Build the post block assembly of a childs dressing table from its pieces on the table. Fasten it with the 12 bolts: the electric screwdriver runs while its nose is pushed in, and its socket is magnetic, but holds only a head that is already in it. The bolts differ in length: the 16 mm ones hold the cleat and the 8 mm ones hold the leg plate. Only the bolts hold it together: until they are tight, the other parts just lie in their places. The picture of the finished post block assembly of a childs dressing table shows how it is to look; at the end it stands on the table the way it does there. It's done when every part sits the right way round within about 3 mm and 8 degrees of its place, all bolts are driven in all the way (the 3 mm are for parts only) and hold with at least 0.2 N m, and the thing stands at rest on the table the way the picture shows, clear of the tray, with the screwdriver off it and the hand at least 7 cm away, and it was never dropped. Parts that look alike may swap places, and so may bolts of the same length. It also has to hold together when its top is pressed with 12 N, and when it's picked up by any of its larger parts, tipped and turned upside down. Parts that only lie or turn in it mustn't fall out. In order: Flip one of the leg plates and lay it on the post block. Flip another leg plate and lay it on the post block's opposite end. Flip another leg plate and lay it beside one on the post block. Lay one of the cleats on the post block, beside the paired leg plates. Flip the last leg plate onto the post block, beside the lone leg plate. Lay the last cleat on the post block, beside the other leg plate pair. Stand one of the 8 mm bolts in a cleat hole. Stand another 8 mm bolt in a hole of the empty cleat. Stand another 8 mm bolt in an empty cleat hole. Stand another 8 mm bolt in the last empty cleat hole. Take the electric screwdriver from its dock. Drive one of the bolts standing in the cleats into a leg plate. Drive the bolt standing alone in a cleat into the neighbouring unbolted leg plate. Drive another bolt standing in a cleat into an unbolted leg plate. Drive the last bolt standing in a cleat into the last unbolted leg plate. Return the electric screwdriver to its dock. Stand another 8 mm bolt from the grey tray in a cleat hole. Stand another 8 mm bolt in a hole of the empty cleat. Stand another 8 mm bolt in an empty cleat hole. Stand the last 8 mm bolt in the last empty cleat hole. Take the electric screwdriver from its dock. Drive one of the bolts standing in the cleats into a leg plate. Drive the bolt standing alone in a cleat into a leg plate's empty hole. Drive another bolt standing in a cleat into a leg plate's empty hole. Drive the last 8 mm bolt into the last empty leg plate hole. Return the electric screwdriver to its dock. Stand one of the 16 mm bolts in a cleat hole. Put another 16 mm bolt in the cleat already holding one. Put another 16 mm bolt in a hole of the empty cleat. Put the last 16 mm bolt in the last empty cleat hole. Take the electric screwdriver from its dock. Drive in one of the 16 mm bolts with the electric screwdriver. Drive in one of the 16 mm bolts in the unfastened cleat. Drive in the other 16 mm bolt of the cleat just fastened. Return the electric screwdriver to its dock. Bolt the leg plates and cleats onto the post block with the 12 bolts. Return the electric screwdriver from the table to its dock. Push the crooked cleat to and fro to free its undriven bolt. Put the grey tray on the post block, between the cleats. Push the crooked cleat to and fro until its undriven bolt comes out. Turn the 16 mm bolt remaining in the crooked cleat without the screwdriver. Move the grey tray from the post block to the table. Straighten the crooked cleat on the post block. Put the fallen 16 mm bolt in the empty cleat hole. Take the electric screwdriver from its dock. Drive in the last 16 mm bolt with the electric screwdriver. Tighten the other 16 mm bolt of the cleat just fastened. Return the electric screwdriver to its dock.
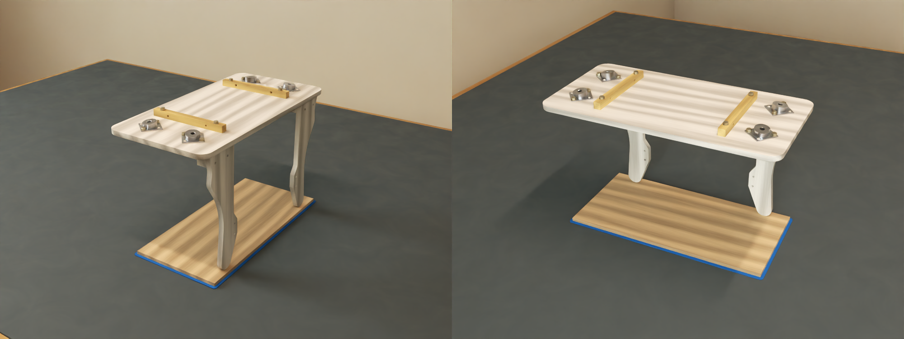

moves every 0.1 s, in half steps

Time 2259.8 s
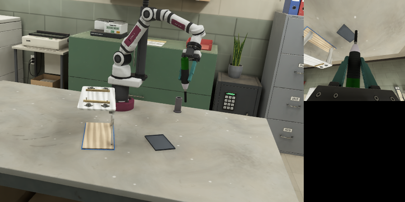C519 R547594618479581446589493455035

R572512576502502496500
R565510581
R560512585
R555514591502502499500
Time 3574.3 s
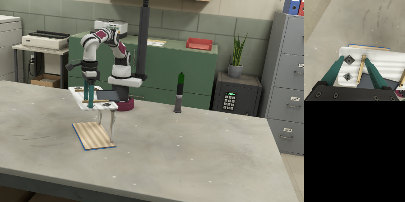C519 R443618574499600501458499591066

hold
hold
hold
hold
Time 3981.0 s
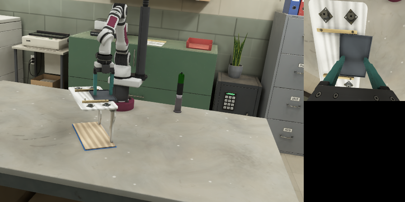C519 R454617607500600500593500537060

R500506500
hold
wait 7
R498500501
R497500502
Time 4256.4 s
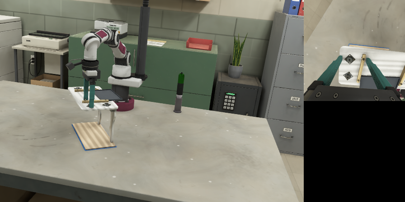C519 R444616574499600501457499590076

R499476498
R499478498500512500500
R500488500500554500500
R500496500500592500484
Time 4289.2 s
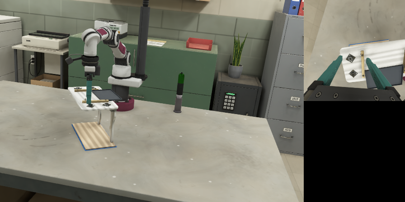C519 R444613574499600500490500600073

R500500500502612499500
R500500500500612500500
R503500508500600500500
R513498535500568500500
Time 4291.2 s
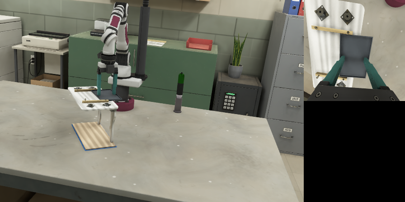C519 R458617610500600501589500545060

hold
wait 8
R500500500500500500520
hold
hold
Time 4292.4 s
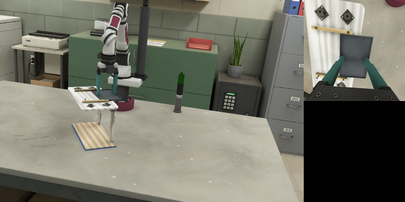C519 R458617610500600501589500545068

hold
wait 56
R499500498500498500500
R496500495500494500500
R494500495500492500500
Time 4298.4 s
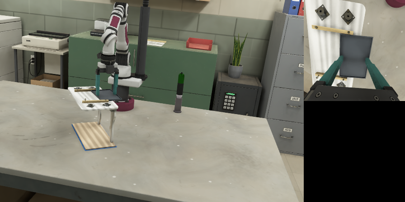C519 R457617610500600501588500547070

R493500498500492500500
R495500496500490500500
R495500496500490500500
hold
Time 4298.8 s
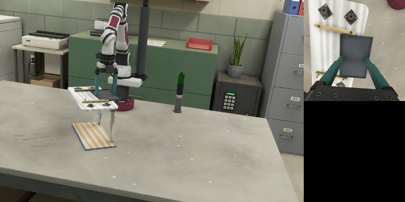C519 R457617610500600501587500549070

R496500498500490500500
hold
hold
hold
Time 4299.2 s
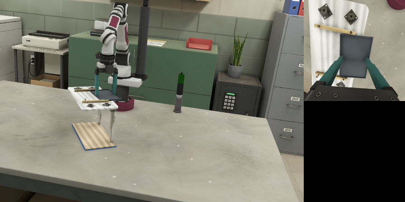C519 R457617610500600501587499550070

hold
hold
hold
hold
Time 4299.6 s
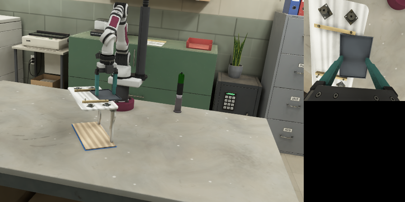C519 R457617610500600501587499550070

R496500498
hold
hold
R496500498500490500490
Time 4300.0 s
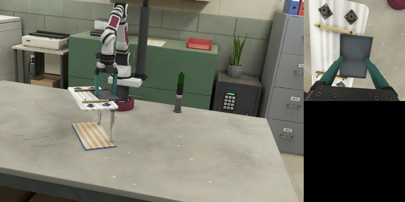C519 R456617610500600501587499550070

hold
hold
hold
hold
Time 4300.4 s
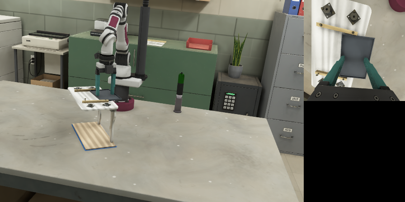C519 R456617609500600501585499553060

R500492500
R500484500
R500480500
R500480500500498500500
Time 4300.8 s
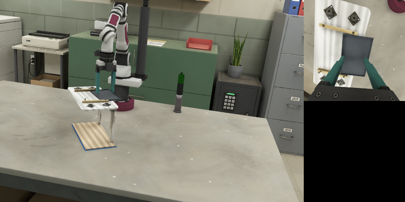C519 R456614609500600501585500553060

R500486500500464500500
R500494500500420500460
R500500500500394500460
R500500500500388500460
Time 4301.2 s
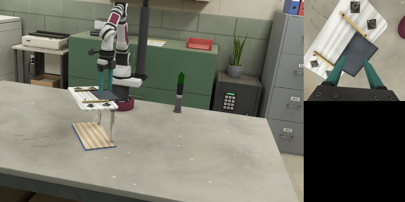C519 R456613609500600501542499591046

R500500500500388500460
R499500498500390500461
R488500474500416500500
R475500443500448500500
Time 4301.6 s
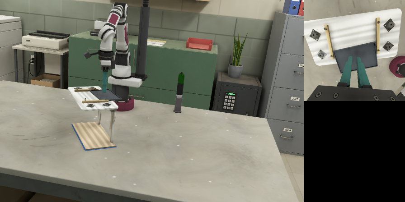C519 R455612607499600501479498598013

R467502425499466498500
R466502421497472500500
R466502421498474501500
R465500419498472501500
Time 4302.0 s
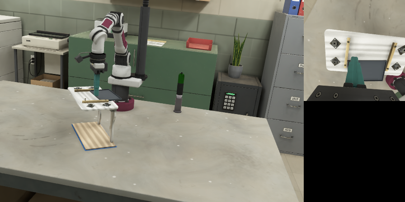C519 R449613591500600502458498591000

R464500417497472500500
R463502420496472501500
R472502446497482502500
R487502475
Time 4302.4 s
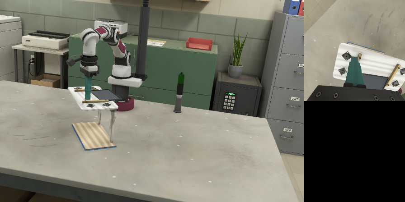C519 R442613577499600502442498581000

R496508491
R499514496497500500500
R499516498
R500514500
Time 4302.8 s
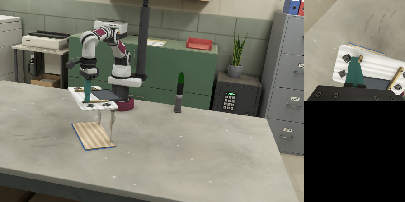C519 R442616576499600501441499581000

R500510500
R500506500
R500504500
hold
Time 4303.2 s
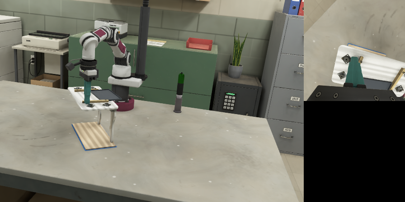C519 R442617576499600501441499581000

hold
hold
hold
hold
hold
hold
hold
hold
R500502500
hold
R500502500
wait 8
R500502500500500500528
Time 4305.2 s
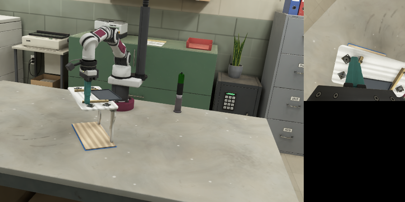C519 R442617576499600500441499581000

R500500500
R498500501
R498500504
hold
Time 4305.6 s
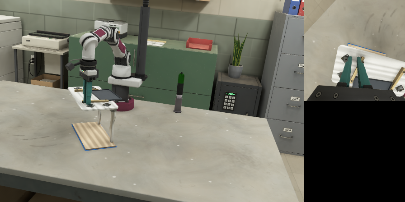C519 R442617576499600501442499582015

R497500502
R497500502
hold
hold
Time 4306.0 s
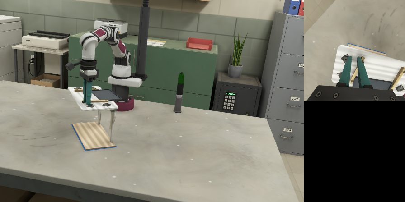C519 R442617576499600500443499582016

hold
hold
hold
hold
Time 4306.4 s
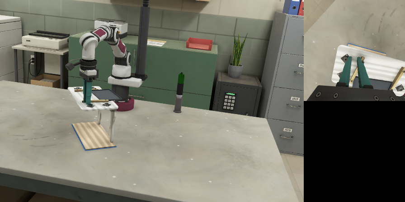C519 R442617576499600500443499582016

hold
hold
hold
hold
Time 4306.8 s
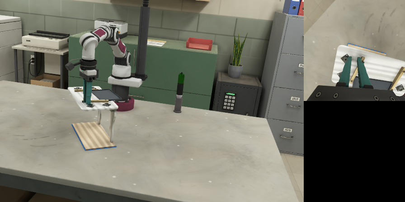C519 R442617576499600500443499582017

hold
hold
hold
hold
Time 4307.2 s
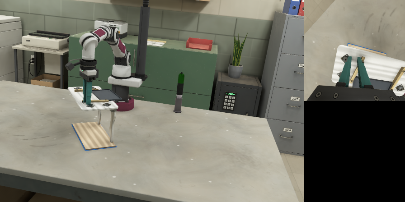C519 R442617576499600501443499582017

hold
hold
hold
hold
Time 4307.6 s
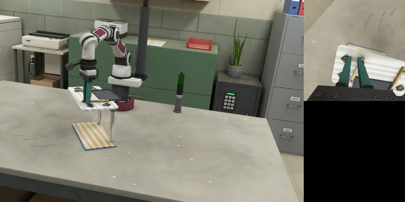C519 R442617576500600501443499582018

hold
hold
hold
hold
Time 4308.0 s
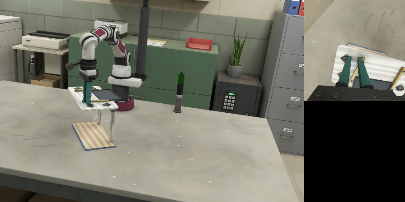C519 R442617576500600501443499582018

hold
hold
hold
hold
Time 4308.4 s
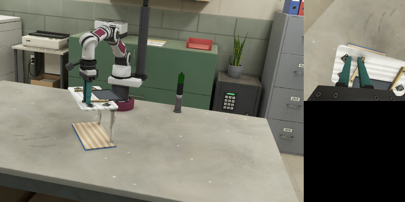C519 R442617576500600501443499582018

hold
hold
hold
hold
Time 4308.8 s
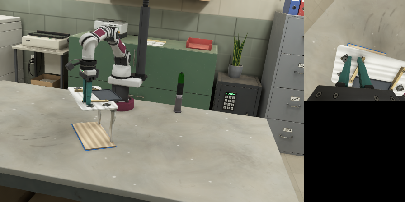C519 R442617576500600501443499582018

hold
hold
hold
hold
